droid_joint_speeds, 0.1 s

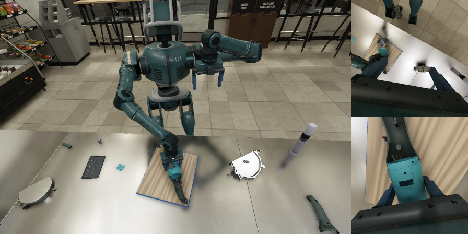R joints 87 7 -121 60 -76 61 45, 546 -55 807, 1 -1 -100, 11 -99 1, 70. L joints 113 39 -76 103 -65 112 -109, 388 154 1193, 0 0 -100, 0 100 0, 110. Torso joints 403. Base. Camera 1051 -69 1618, -74 7 -67, 14 99 -6

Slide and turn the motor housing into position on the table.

[0.09, 0.22, -0.02, 0.60, -0.22, -0.18, -0.55, 0.45, 0.00, 0.00, 0.00, 0.00, 0.00, 0.00, 0.00, 0.00, 0.000, 0.000, 0.000, 0.00]
